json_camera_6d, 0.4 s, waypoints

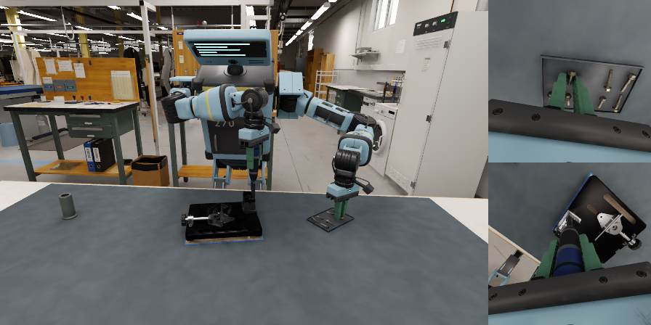R 32 3 883, -1 94 33, -56 27 -78, 31. L 343 189 960, -1 94 33, -88 15 -46, 13. Base. Camera 1271, 1 -94 -33
{"right": {"position": [0.032, 0.003, 0.883], "rotation": [0.827, 0.194, -0.528, -0.563, 0.269, -0.782], "gripper": 0.031}, "left": {"position": [0.343, 0.189, 0.960], "rotation": [0.484, 0.294, -0.825, -0.875, 0.151, -0.459], "gripper": 0.013}, "base": [0.000, 0.000, 0.000]}

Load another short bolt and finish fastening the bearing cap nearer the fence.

{"right": {"position": [0.032, 0.008, 0.885], "rotation": [0.826, 0.197, -0.528, -0.563, 0.271, -0.781], "gripper": 0.000}, "left": {"position": [0.343, 0.192, 0.959], "rotation": [0.486, 0.293, -0.824, -0.874, 0.152, -0.461], "gripper": 0.013}, "base": [0.000, 0.000, 0.000]}
